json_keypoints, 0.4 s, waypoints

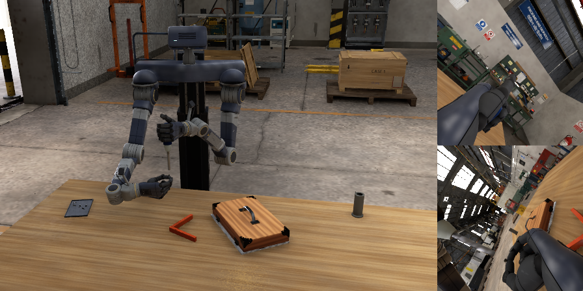R 499 -54 166, -70 70 17, 70 71 -3, 0, tips 18 39 106, 20 51 108, 7 45 63, -10 43 56, -22 42 51. L 505 -121 387, 19 -98 8, -96 -20 -18, 0, tips 64 -96 79, 21 -40 76, 5 -38 76, -11 -35 74, -29 -46 76. Base. Camera 2188 179 946, -93 -2 -35, -2 100 -1
{"right": {"points": [582.8, -138.1, 144.9, 492.3, -61.6, 165.8, 506.4, -47.4, 165.3], "thumb": [17.9, 39.1, 105.9], "index": [19.6, 51.4, 107.9], "middle": [6.7, 44.6, 62.5], "ring": [-10.0, 43.2, 55.6], "little": [-21.8, 41.8, 50.5]}, "left": {"points": [482.0, -3.1, 378.0, 495.2, -122.6, 385.4, 514.5, -118.6, 388.9], "thumb": [64.4, -95.7, 79.4], "index": [21.4, -40.1, 76.3], "middle": [4.9, -37.5, 75.5], "ring": [-10.9, -35.5, 74.0], "little": [-28.8, -46.5, 75.9]}, "base": [0.0, 0.0, 0.000]}

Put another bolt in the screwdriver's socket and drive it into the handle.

{"right": {"points": [582.3, -139.0, 145.3, 491.8, -62.4, 166.3, 505.8, -48.2, 165.8], "thumb": [18.5, 42.8, 104.3], "index": [20.2, 47.4, 105.5], "middle": [6.7, 44.7, 62.4], "ring": [-10.2, 43.5, 55.5], "little": [-21.4, 41.7, 50.4]}, "left": {"points": [480.2, -3.1, 366.7, 493.2, -122.6, 373.4, 512.5, -118.6, 376.9], "thumb": [64.3, -95.8, 79.4], "index": [21.5, -41.8, 71.6], "middle": [5.0, -40.2, 69.7], "ring": [-11.0, -36.9, 67.4], "little": [-28.8, -46.0, 74.3]}, "base": [0.0, 0.1, 0.000]}
